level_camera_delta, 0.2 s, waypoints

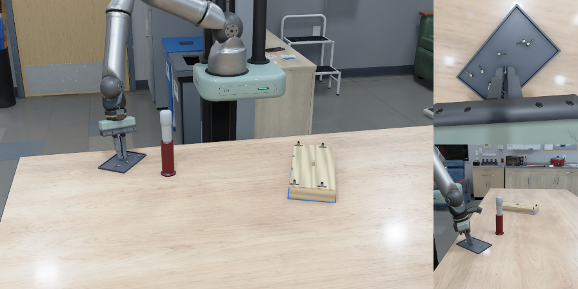R -312 753 1675, 10 97 -22, -90 0 -44, 6. Base. Camera 771, 0 39 92, 100 0 0

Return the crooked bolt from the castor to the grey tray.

R500500500500500500515
